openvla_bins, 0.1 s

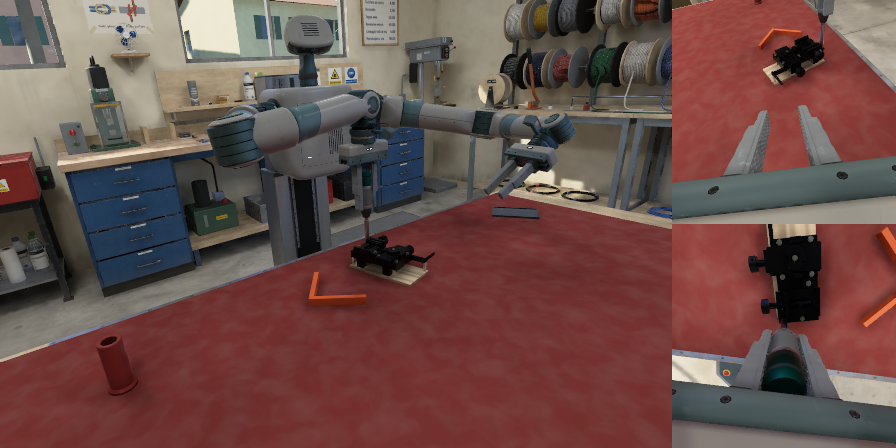R 81 -55 1049, 6 93 35, -82 25 -51, 34. L 437 -90 1055, -72 68 -11, -41 -29 86, 40. Base. Camera 481, -7 -94 -35

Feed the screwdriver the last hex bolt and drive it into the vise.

128 125 127 128 128 128 0 128 128 128 128 128 128 79 128 128 128
